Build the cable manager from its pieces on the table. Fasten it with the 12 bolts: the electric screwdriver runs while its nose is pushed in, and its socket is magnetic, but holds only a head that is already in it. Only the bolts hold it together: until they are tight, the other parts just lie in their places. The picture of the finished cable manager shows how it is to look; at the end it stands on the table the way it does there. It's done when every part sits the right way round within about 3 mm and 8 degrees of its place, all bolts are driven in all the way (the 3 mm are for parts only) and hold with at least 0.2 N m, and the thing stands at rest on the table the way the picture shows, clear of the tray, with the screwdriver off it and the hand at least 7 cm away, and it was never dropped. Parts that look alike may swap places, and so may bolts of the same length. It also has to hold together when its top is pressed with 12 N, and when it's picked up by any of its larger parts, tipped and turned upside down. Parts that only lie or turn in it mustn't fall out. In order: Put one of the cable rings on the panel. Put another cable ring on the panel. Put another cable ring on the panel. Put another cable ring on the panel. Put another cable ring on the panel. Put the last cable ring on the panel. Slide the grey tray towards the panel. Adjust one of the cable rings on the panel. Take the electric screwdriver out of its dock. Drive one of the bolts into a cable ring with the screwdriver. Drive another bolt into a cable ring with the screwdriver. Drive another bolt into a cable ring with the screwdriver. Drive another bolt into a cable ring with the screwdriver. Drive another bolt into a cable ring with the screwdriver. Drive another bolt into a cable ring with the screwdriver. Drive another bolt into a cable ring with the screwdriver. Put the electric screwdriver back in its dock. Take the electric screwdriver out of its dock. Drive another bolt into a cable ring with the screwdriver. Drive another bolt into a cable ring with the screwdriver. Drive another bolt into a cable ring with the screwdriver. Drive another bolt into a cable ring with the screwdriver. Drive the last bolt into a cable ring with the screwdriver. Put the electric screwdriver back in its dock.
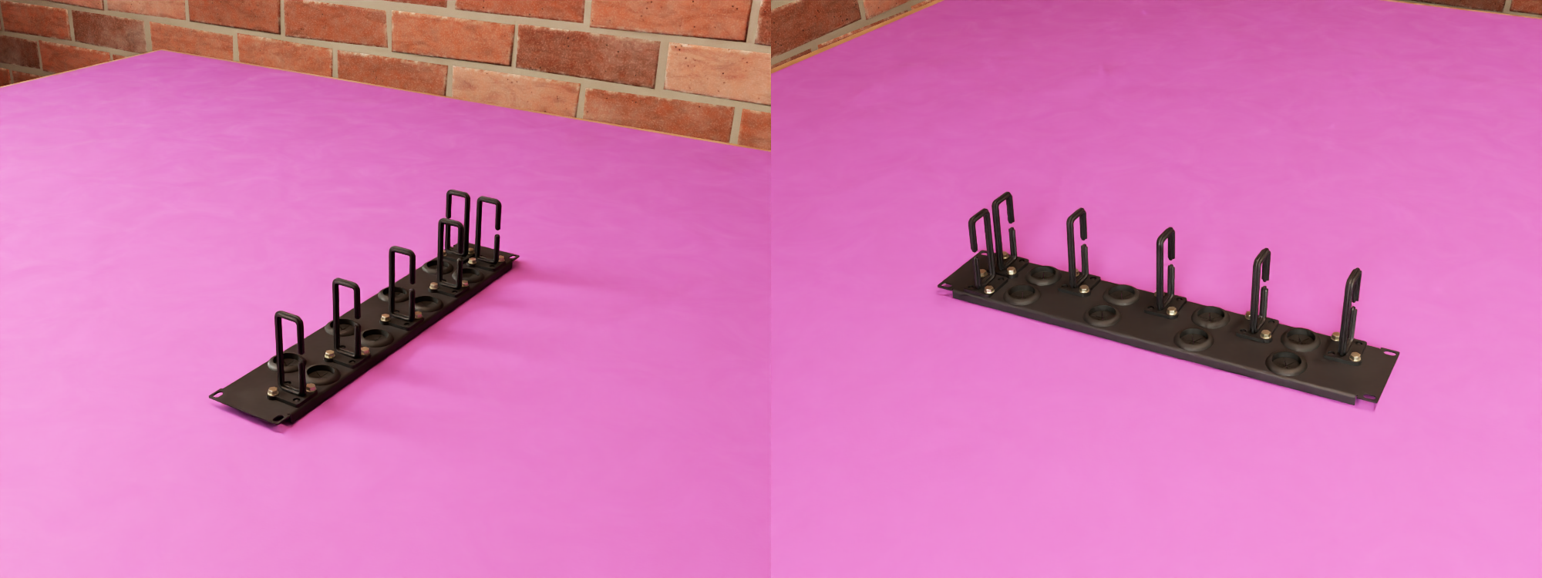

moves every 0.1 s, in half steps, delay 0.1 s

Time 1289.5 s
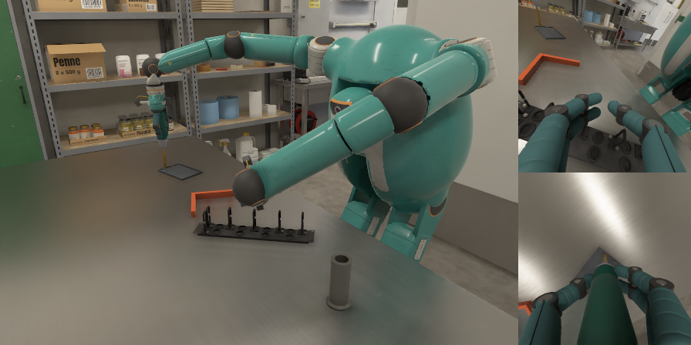C521 R409590583501600501499499600026t500478645i512521646m488521646e479515599 L499600466508547588597477504008t500513646i512488647m488487647e558533407

R503500497499430498500
R502500499499420498500
R502500499500418500500
R503500500500420500500
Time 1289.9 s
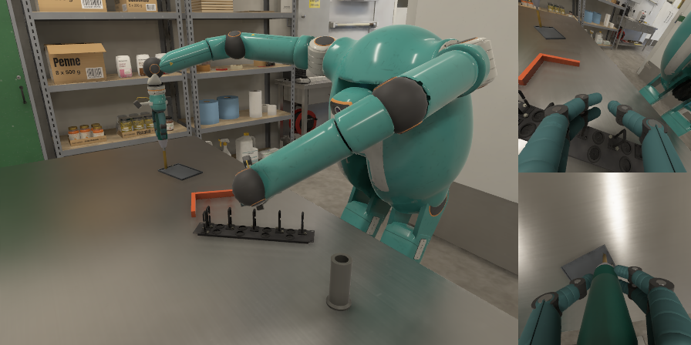C521 R410590583500600501446499584026t500478645i512521646m488521646e480515601 L499600466508547588597477504008t500513646i512488647m488487647e558533407

R506500495500434500500
R512500490500452500500
R519500482500472500500
R525500474499488498500
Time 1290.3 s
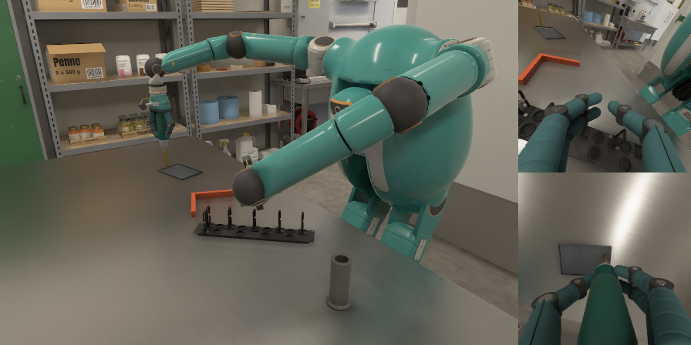C521 R411590582499600502417499555026t500478645i512521646m488521646e481515603 L499600466508547588597477504008t500513646i512488647m488487647e558533407

R528500471
R528500474
R530500473
R528500471
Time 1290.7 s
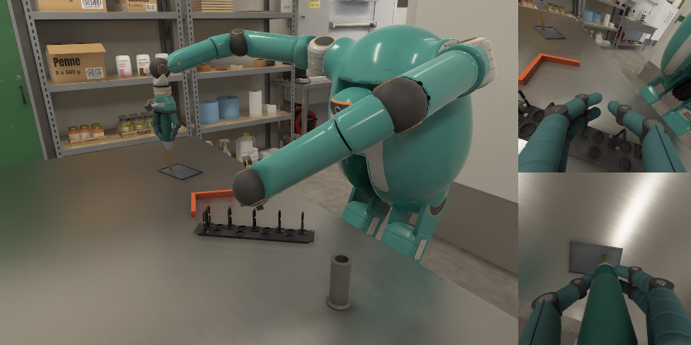C521 R417590576500600501414499551026t500478645i512521646m488521646e483513605 L499600466508547588597477504008t500513646i512488647m488487647e558533407

R528500471
R528500471
R530500473
R530500473
